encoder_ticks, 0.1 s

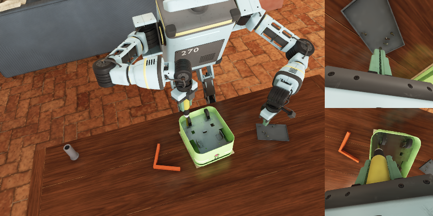R joints 125 43 -94 119 100 -90 47, 419 -169 1025, 0 0 -100, -47 88 0, 36. L joints 81 41 -71 97 69 -89 -102, 490 214 818, -3 -5 -100, 43 -90 3, 2. Torso joints 439. Base. Camera 1095 -323 1862, -64 5 -77, 23 97 -13
3472,2539,981,3397,3187,1025,2584,36,2965,2517,1242,3153,2838,1040,884,2,439,0,0,2048

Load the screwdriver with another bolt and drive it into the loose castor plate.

3487,2538,994,3392,3207,1008,2582,26,2954,2502,1276,3135,2862,1026,1044,0,439,0,0,2048
